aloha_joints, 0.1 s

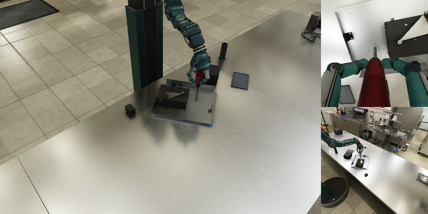R joints 26 23 77 15 -62 158, 540 -196 157, 2 1 -100, -99 12 -2, 28, tips 0 -22 152, 20 12 151, -19 11 152. Torso joints 801. Base. Camera 1154 -1002 932, -54 48 -69, 67 74 0
[0.460, 0.403, 1.345, 0.265, -1.078, 2.757, 0.19, 0.000, -0.022, 0.152, 0.020, 0.012, 0.151, -0.019, 0.011, 0.152, 0.801, 0.000, 0.000, 0.000]

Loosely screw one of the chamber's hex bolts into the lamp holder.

[0.460, 0.400, 1.339, 0.265, -1.071, 2.755, 0.09, 0.001, 0.003, 0.138, -0.018, 0.003, 0.130, 0.016, 0.001, 0.131, 0.801, 0.000, 0.000, 0.000]
